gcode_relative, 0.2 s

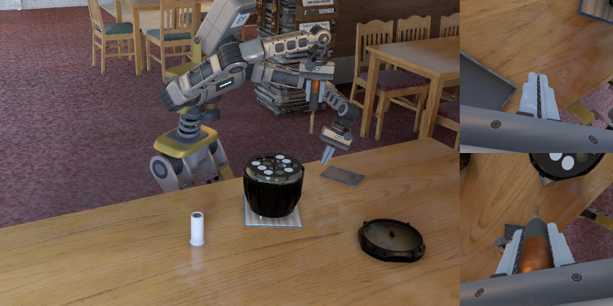R 493 -20 382, 0 0 -100, -93 -37 0, 31. L 494 122 87, -21 -36 -91, -82 -44 36, 2. Base. Camera 1214 -1585 991, -50 75 -44, 82 57 2

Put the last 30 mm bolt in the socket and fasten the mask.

T1 G91 G1 X0.0 Y0.0 Z0.0 A0.0 B0.0 C0.0 S0.0
T2 G91 G1 X-0.7 Y-14.0 Z8.9 A-1.6 B8.2 C11.1 S0.0
